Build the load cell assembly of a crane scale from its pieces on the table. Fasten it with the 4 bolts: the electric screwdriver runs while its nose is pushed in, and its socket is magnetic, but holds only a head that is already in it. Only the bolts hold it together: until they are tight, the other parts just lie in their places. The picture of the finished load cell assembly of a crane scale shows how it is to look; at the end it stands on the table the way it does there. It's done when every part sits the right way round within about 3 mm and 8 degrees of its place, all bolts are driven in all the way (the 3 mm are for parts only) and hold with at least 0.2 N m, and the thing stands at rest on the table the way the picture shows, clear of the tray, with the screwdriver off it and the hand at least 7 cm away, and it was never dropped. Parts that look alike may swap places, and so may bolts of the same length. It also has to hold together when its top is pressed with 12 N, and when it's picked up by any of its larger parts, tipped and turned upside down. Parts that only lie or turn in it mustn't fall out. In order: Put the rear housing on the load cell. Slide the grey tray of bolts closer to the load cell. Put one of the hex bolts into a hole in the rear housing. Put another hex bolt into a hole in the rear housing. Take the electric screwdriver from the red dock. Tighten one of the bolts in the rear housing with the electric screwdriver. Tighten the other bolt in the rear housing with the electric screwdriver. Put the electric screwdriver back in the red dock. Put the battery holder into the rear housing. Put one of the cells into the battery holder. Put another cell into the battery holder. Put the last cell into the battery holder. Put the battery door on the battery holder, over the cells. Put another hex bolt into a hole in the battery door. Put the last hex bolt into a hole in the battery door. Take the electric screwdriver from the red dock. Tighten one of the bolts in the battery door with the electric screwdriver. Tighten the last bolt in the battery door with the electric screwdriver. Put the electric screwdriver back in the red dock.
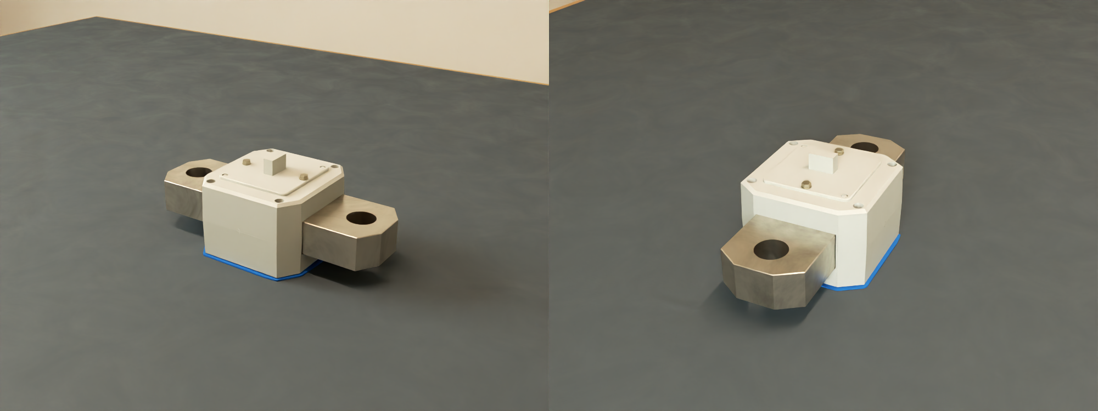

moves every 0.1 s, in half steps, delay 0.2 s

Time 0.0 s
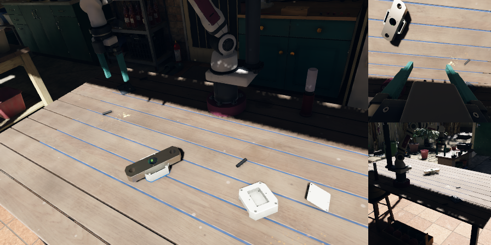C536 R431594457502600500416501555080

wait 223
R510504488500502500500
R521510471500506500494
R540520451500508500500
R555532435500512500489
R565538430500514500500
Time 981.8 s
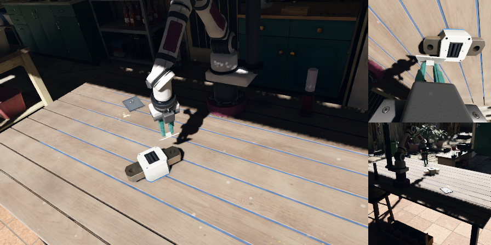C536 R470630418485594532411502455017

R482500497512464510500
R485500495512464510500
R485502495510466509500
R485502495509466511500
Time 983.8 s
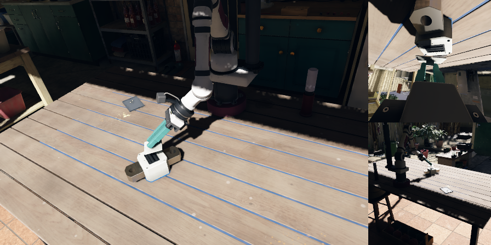C536 R454633409423563488517501401017

R494508492495472509500
R494514492497474510500
R494518492497478510500
R493522494496484505500
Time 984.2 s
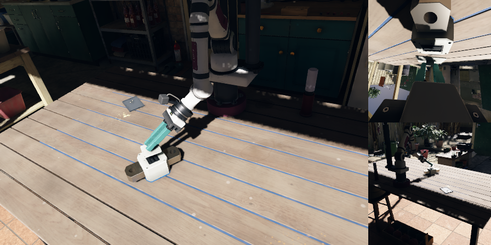C536 R453635408423557471537501407017

R497522497
R498514499499496502500
hold
R500500500500500500500
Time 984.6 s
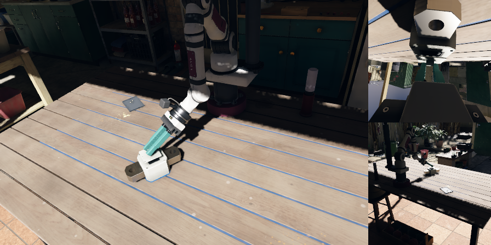C536 R452639406425554462545501411017

hold
hold
hold
hold
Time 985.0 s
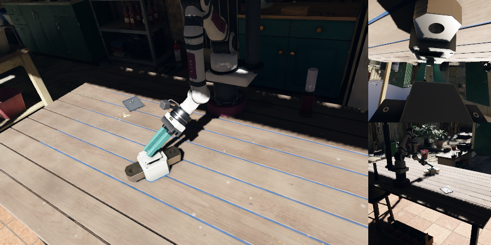C536 R452639406425554462546501411017

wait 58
R502504501501500498500
R504508501502500499500
R504510499
R502510499
R502508501
R500506500
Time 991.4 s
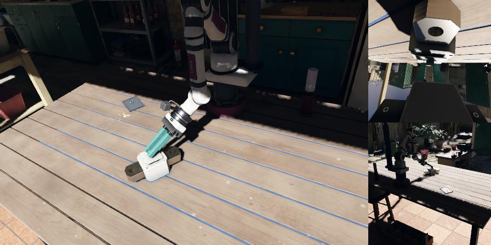C536 R452641406425554463545502411017

R500504500
R498504499
hold
hold
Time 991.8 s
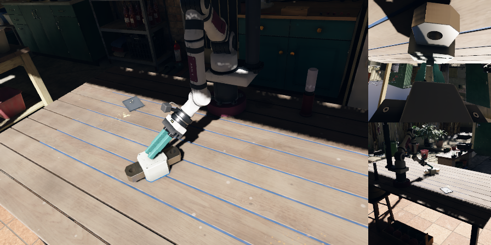C536 R452642406425554463545502411017

R501504498
R502504499
hold
R504502499
R504502501
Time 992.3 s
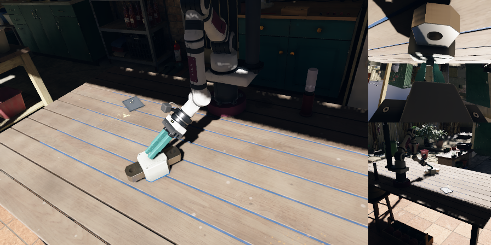C536 R452642406425554463545502411017

hold
R500504500
hold
R498502499
hold
R499504498501500498500
hold
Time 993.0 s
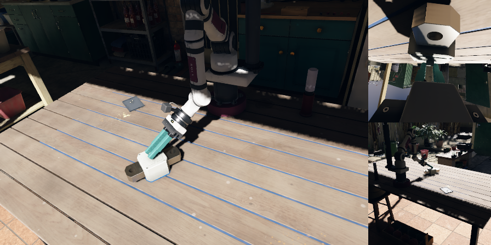C536 R452642406425554463545502411017

R501504496
hold
hold
hold
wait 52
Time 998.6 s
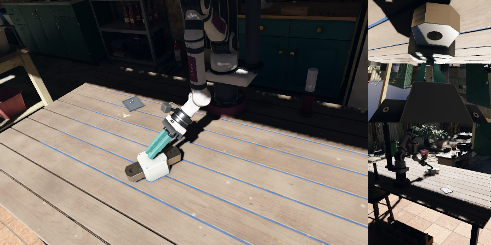C536 R452642406425554463545502411017

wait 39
R501504496500498500514
R501504496500498500513
hold
R498500499
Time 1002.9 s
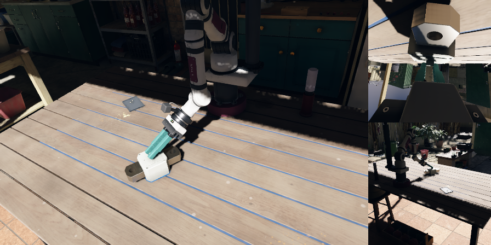C536 R452642406425554463546502411029

R503496503
R513490506
R522484511
R530480513
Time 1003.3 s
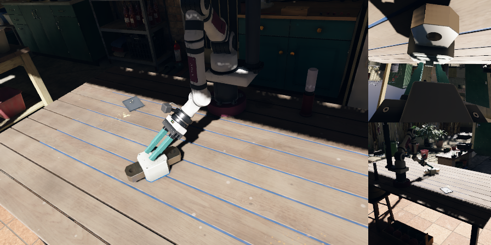C536 R453642406425554462546502411030

R529480515
R525482514
R518486510
hold
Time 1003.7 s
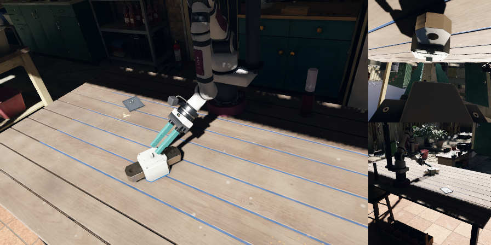C536 R459637409425554462546502411030

hold
hold
hold
hold
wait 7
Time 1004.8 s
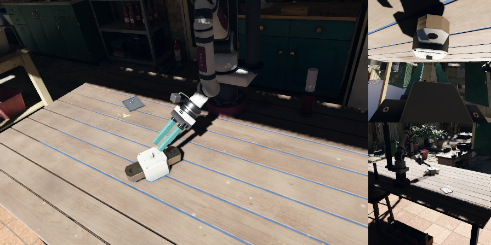C536 R460637410425554462546502411030

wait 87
R499492504501504498500
R495478511501510496500
R487472521502516494500
R477478535504526493500
R472488544505534491500
R473500548503536490500
